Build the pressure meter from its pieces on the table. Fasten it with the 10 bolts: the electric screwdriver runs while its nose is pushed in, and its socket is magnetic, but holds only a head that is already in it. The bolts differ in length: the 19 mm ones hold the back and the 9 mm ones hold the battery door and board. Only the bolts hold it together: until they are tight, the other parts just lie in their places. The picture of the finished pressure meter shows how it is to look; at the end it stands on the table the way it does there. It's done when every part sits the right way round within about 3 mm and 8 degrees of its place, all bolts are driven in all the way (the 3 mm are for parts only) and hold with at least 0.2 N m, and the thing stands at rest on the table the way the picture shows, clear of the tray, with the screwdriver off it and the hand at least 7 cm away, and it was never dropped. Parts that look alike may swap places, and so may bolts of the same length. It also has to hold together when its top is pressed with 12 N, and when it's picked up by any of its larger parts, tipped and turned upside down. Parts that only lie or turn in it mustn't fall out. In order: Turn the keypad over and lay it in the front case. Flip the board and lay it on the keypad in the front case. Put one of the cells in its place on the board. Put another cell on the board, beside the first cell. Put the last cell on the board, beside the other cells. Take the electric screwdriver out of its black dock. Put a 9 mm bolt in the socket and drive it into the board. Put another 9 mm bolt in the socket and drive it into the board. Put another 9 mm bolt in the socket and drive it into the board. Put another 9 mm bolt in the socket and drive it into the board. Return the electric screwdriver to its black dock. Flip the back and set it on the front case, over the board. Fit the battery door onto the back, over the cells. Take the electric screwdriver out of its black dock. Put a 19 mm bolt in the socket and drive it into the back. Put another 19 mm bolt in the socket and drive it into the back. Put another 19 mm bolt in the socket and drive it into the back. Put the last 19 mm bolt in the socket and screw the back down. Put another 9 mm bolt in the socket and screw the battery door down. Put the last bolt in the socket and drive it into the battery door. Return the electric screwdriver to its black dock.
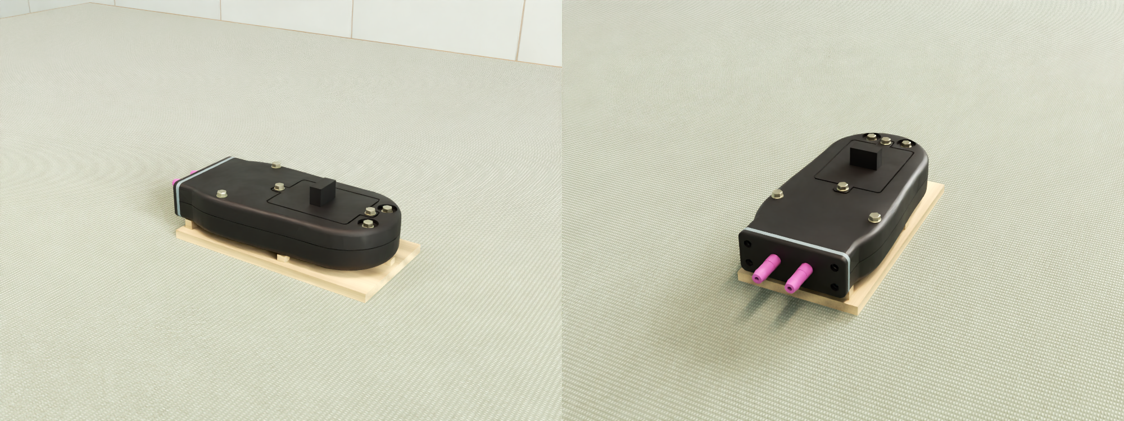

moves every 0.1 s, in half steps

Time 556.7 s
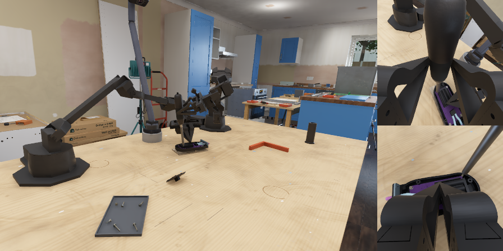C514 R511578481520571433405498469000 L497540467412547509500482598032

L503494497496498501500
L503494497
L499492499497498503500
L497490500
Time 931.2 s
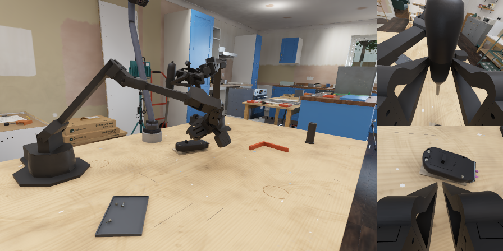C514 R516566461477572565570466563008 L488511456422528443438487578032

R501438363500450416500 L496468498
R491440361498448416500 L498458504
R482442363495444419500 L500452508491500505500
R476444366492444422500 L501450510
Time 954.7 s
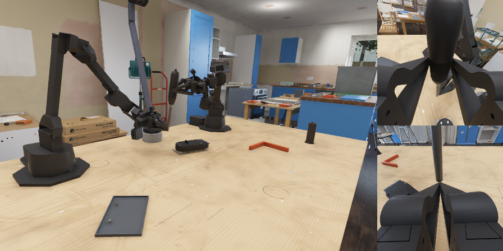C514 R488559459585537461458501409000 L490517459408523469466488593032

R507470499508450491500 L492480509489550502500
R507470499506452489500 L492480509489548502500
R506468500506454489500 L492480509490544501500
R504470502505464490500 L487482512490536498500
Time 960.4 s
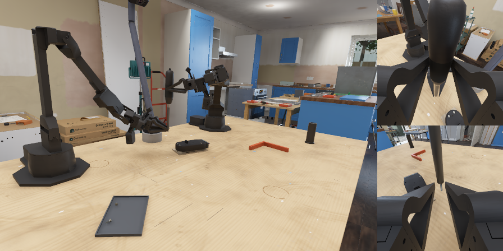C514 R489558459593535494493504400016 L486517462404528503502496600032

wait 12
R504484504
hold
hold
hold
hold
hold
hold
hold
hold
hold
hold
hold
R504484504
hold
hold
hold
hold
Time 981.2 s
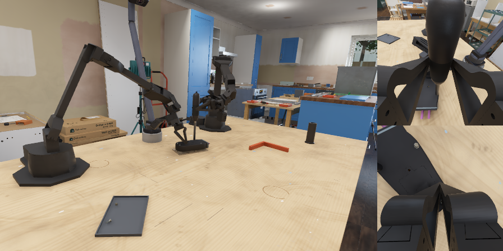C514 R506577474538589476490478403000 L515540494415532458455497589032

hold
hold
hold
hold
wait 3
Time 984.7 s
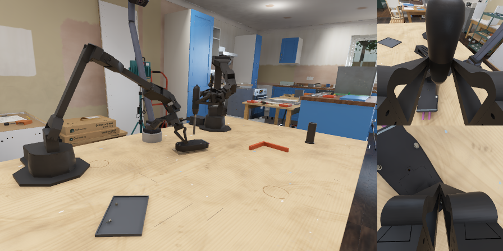C514 R506577474538589476491478403000 L515532494415531458454497589032

R491488502503502503500 L497442503
R495456510504500499500
R491432516507500496500 L497452503
R488420516507502493514
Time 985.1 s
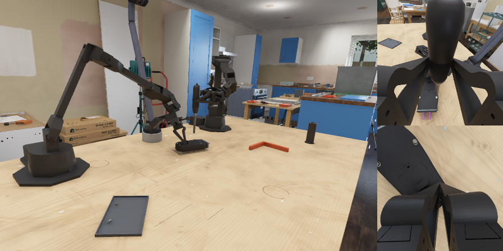C514 R504576474535590475491477403000 L515531494415531458455497589032

R495416507511508488509
R502424487512520487500
R505438463516538485500
R503448438521554484500
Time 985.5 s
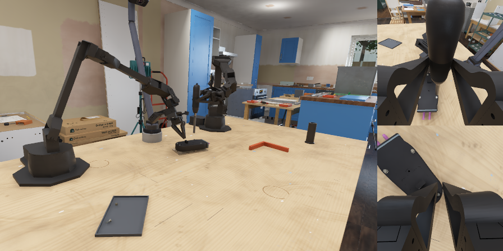C514 R503571472536590475478482404008 L515531494415531458455497589032

R500454416524570482500
R496456402527582482500
R492458395528590480500
R488458393527592479500 L496456498
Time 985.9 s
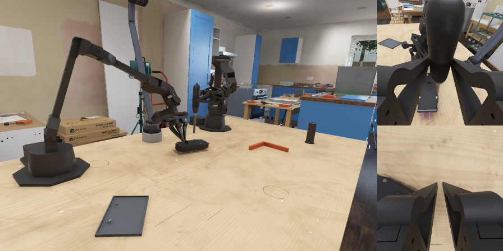C514 R503569460531591472444494418008 L515531494415531458455497589032

R483460394525594477500 L494464487493500501500
R479462395524594476500 L489464472496498501500
R476464398524594476500 L483458454497496500500
R472466399524594476500 L474452435499492499500
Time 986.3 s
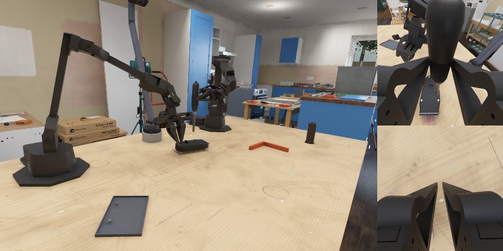C514 R500568444524592468410509457008 L513529491415532457454497589032

R466466402521594476500 L463436420499490499500
R463466404518594476500 L451420409499488501500
R460468407518594476500 L440410403498488504500
R457470410517594474500 L433408401497486505500
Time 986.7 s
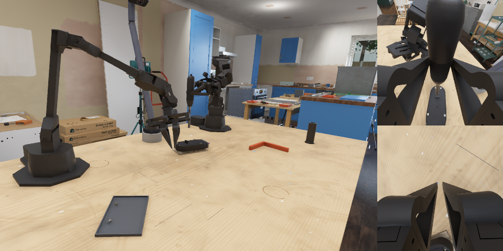C514 R494566428516593466403522514008 L507520477419533453448494585032

R454472412514594474500 L426408402497484508500
R449472416514596474500 L422412406498484510500
R445474420513596475500 L420420416498486513500
R442476423511596474500 L426432429496488514500
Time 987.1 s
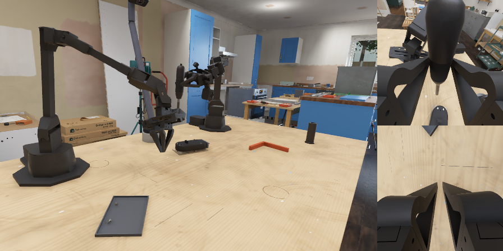C514 R486565415509594466427529562008 L495511463421531447441489580032

R443480427510596475500 L438448446495490512500
R446482430507596475500 L451460460495492512500
R454484434507596475500 L467468475
R464488436504594475500 L482472486
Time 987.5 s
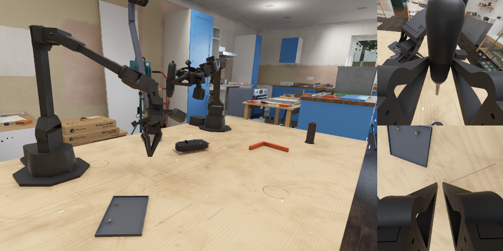C514 R478565405502594467472532590008 L488510457422529444439487578032

R479492438504596475500 L491470492
R491498439503596476500 L496466498494498505500
R496500439501596477500 L498458504
R501502438503596479500 L500452508491498505500
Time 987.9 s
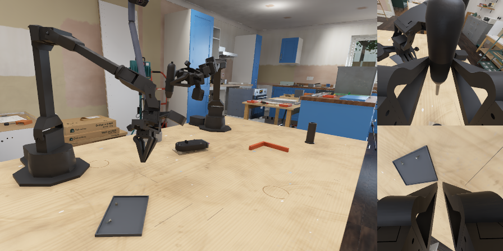C514 R475566395496595469524531592008 L488511456422529444439486578032

R499502436500596479500 L501452510
R497502436500596479500
R495502437498596480500 L499452511
R495502437498596480500
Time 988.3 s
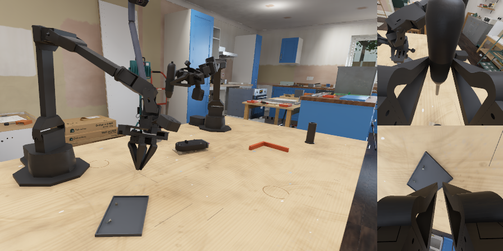C514 R474567387491596472565527571008 L488511456423528443438486577032

R492502437495596480500
R491502436494596481500
R488502436492596483500
R487502434492598483500
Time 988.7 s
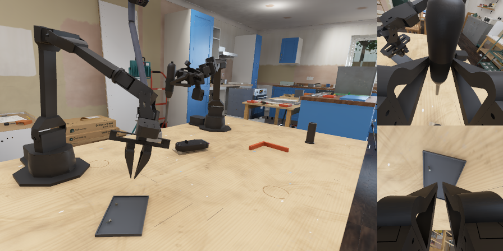C514 R472569377485596476596520520008 L488511456423528443438486577032

R485502435492598483500
R482502435492596483500
R481502437492596485500
R478502436491596487500
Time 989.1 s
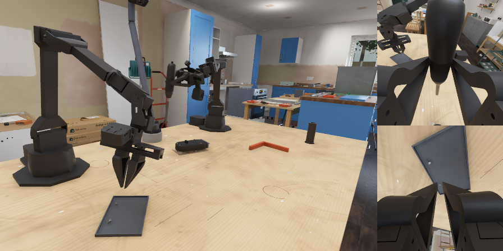C514 R469571369482596481596513474008 L488511456423528443438486577032

R477504438491596487500
R475506439489592488500
R478512445489582488500
R481520452492568491500
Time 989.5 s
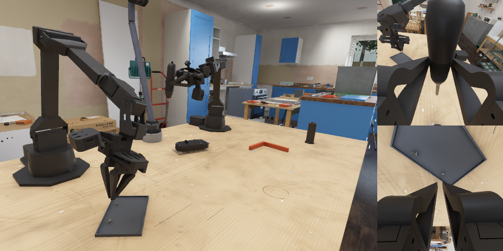C514 R464573361478597486571506430008 L488511456423528443438486577032

R485528468495550494500
R488532478496532496500
R494528487496518498500
R496522493
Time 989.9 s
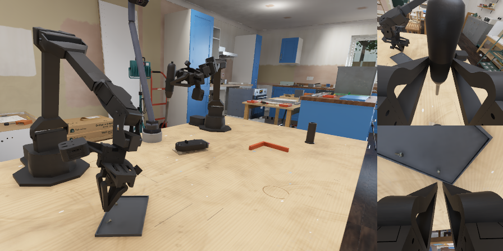C514 R462578357478597489553503416008 L488511456423528443438486577032

R499508496496502498500
R503494495497500497500
hold
R504488496497500497500
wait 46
R504488496497500497505
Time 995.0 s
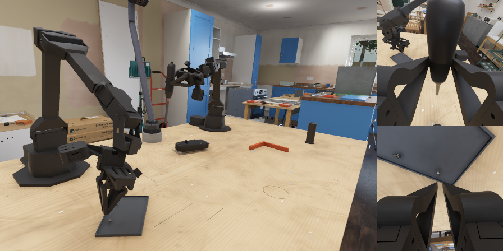C514 R462579357478597489553502415008 L488511456423528443438486577032

R503494497
R503502500500498497500
R505508503503496495497
R505516506505494493500
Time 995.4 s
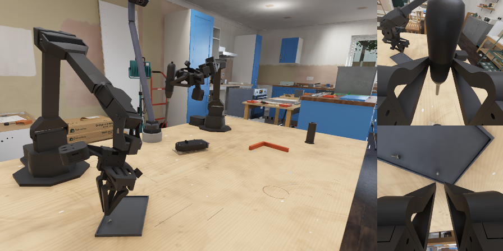C514 R462580357479597489554502416011 L488511456423528443438486577032

R507522507506494492500
R505524506505494493500
R504524504505496493500
R503520503
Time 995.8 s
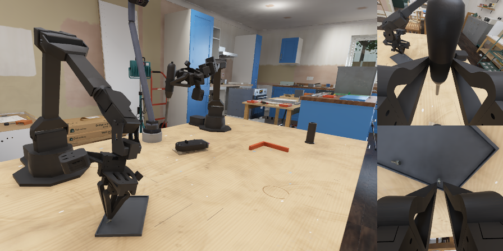C514 R463583358482598491556502417010 L488511456423528443438486577032

R501516501502498496500
R500510500
R500506500
hold
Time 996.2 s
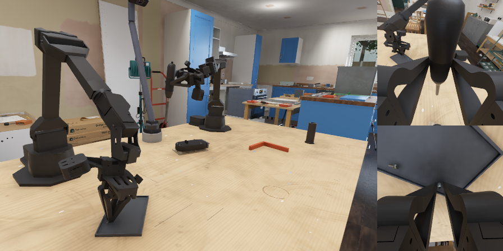C514 R464585358484598491557502418010 L488511456423528443438486577032

R499502499500500500500
R499500499500500500497
hold
hold
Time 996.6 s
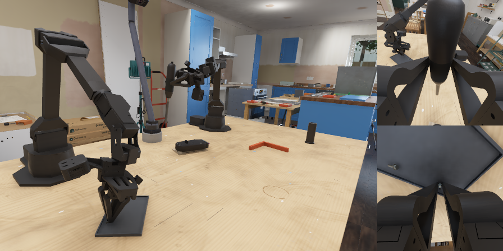C514 R463586358484598492557502418007 L488511456423528443438486577032

hold
R499498499500500500497
R503496497
R510492493499500499500
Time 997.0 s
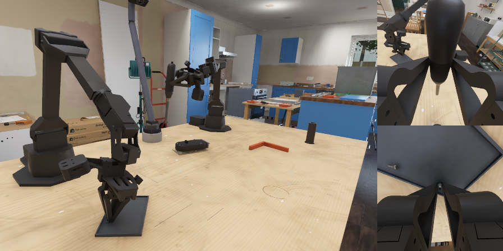C514 R463586358484598492557503418006 L488511456423528443438486577032

R519490491
R525490489497498497500
R525490489
R522490488
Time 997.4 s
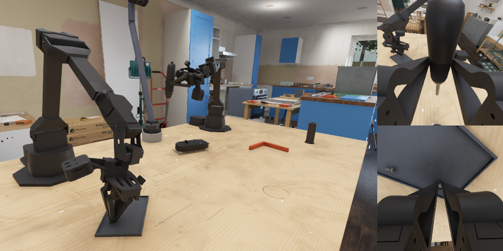C514 R465585357484598491558502418006 L488511456423528443438486577032

hold
hold
hold
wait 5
R509490495499500499506
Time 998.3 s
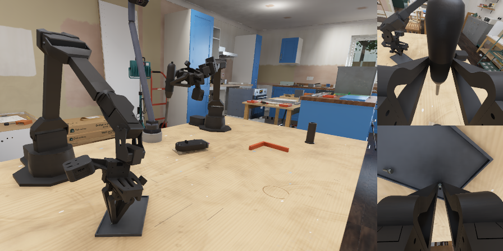C514 R466585357484598491558502418006 L488511456423528443438486577032

hold
hold
hold
R509492495
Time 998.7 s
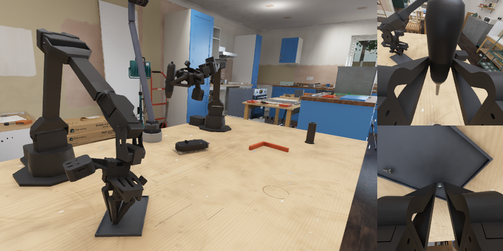C514 R466585357483598492557503418012 L488511456423528443438486577032

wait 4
R510480493497500494500
R510464491496500493500
R509452486495500491500
R507442483
R504438480492500491500
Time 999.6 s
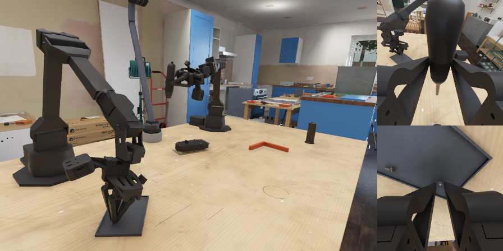C514 R466585357483598492558503418012 L488511456423528443438486577032

R501442480
R500450482
hold
hold
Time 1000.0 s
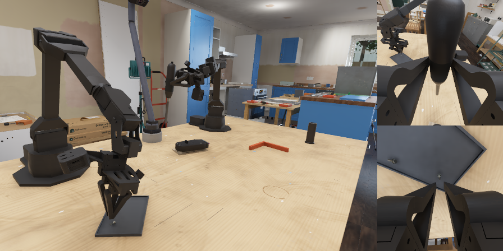C514 R465581356484598492557503418012 L488511456423528443438486577032

hold
hold
hold
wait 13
R508472491495500494497
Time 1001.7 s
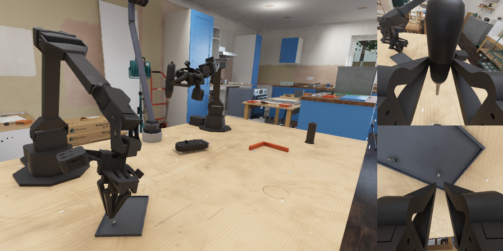C514 R465580355484598492557502418012 L488511456423528443438486577032

R504486496496500496500
R500500500499502499500
R500510503499504501500
R500518503499506501500
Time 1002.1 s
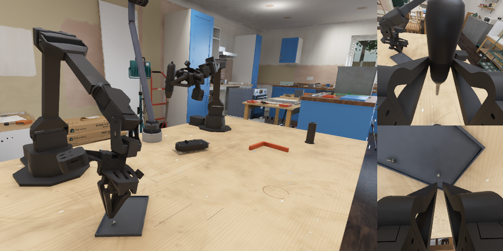C514 R465581355484598492557502418008 L488511456423528443438486577032

R501524504
R503524503499504501500
R503520503
R501516501500502500500
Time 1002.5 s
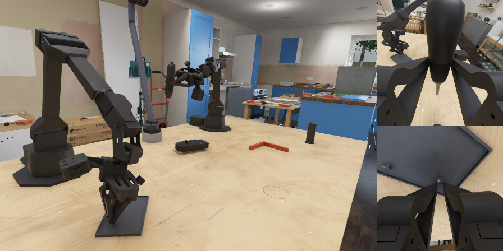C514 R465584356483598492554502416008 L488511456423528443438486577032

R500512500
hold
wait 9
R503490497497500497500
R506478495496500496492
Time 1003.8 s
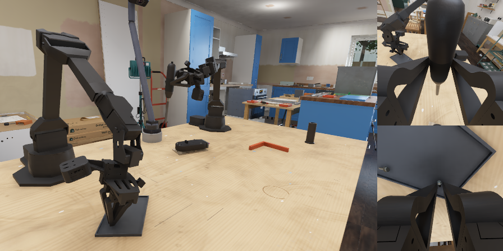C514 R465586356483598492554503416008 L488511456423528443438486577032

R507476493495500494500
hold
hold
hold
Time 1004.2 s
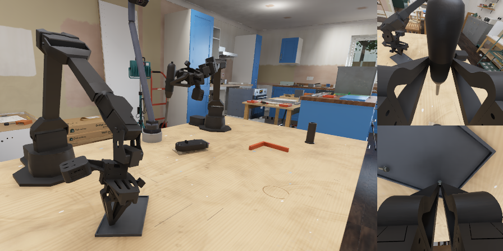C514 R465586356483598492554502416002 L488511456423528443438486577032

hold
hold
hold
hold
hold
hold
hold
hold
hold
hold
R509476495
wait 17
R510470493
R513460491495500491500
R515446492495498491500
R516428494495496491500
R515414502495488494500
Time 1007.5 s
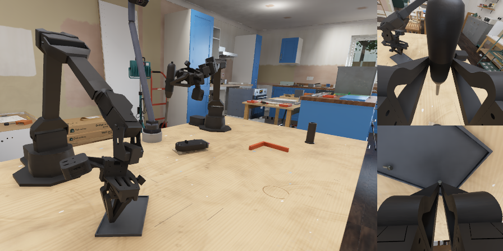C514 R465583356483598492555503416002 L488511456423528443438486577032

R515406516493476498500
R512412540494456503500
R506422561497438508500
R500440581498422513500
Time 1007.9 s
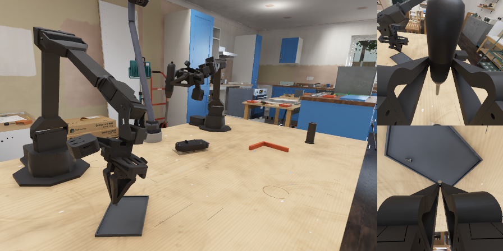C514 R466575360482598490566504425002 L488511456423528443438486577032

R493454592500412518500
R489464593499406520500
R485466591500404521500
R481468587499404523500
